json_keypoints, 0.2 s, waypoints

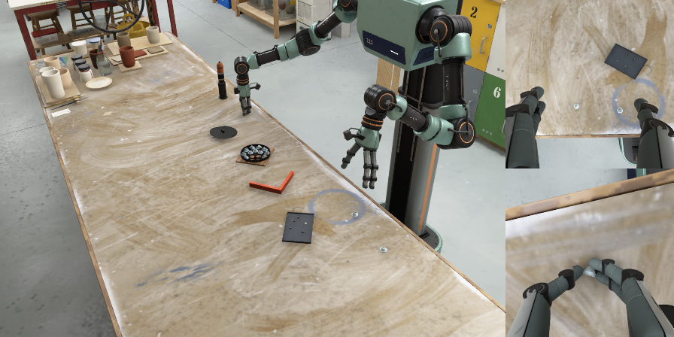R 418 -603 20, 0 0 -100, 15 99 0, 13, tips 0 -18 145, 12 7 146, -12 16 146. L 503 358 257, 36 10 -93, -14 -98 -16, 126, tips 0 75 145, 12 -74 147, -12 -74 147. Base. Camera 1275 1287 1108, -35 -75 -57, -89 46 -6
{"right": {"points": [418.6, -602.3, 139.5, 415.9, -618.7, 19.6, 420.7, -586.4, 19.5], "thumb": [0.0, -18.4, 145.1], "index": [11.5, 6.7, 145.9], "middle": [-11.5, 16.1, 146.2]}, "left": {"points": [459.7, 345.9, 368.5, 492.4, 286.9, 245.2, 513.0, 429.6, 269.1], "thumb": [0.0, 75.1, 145.5], "index": [11.5, -74.1, 146.5], "middle": [-11.5, -74.1, 146.5]}, "base": [0.0, 0.0, 0.000]}

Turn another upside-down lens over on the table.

{"right": {"points": [418.7, -602.7, 139.2, 415.9, -617.8, 19.3, 420.6, -588.0, 19.2], "thumb": [0.0, -16.6, 144.4], "index": [11.5, 7.2, 145.7], "middle": [-11.5, 14.5, 145.5]}, "left": {"points": [459.7, 345.6, 368.5, 492.5, 286.9, 245.1, 513.1, 429.5, 269.2]}}
